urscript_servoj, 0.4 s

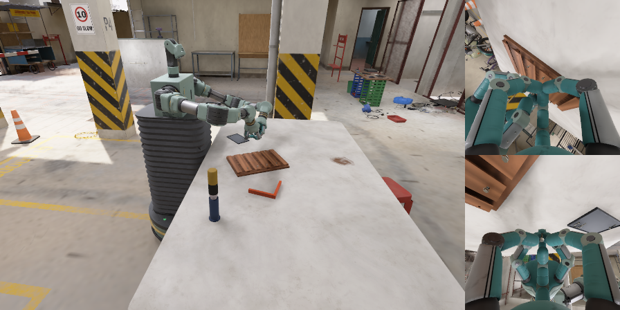R joints 89 33 -102 104 -106 50 106, 525 -19 93, 18 54 -82, -69 66 29, 13, tips 0 -15 133, 13 7 133, -12 8 132. L joints 59 20 -56 73 -110 97 84, 528 -12 74, -23 -71 -66, 21 63 -75, 0, tips 0 8 132, 7 -3 132, -7 -3 132. Torso joints 297. Base. Camera 585 -1430 702, -13 88 -47, 99 14 0
servoj([1.5596, 0.5810, -1.7887, 1.8139, -1.8562, 0.8669, 1.8459]) # right
rq_move(231) # right
set_thumb([0.000, -0.015, 0.133]) # right
set_index([0.013, 0.007, 0.133]) # right
set_middle([-0.012, 0.008, 0.132]) # right
servoj([1.0384, 0.3479, -0.9710, 1.2750, -1.9168, 1.6876, 1.4684]) # left
rq_move(255) # left
set_thumb([0.000, 0.008, 0.132]) # left
set_index([0.007, -0.003, 0.132]) # left
set_middle([-0.007, -0.003, 0.132]) # left
set_torso([0.297])
set_base([0.000, 0.000, 0.0000])

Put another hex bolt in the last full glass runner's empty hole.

servoj([1.5421, 0.5672, -1.7914, 1.8002, -1.8715, 0.8553, 1.8563]) # right
set_index([0.013, 0.007, 0.132]) # right
set_middle([-0.013, 0.007, 0.132]) # right
set_thumb([0.000, 0.007, 0.131]) # left
set_index([0.003, -0.002, 0.129]) # left
set_middle([-0.003, -0.002, 0.129]) # left
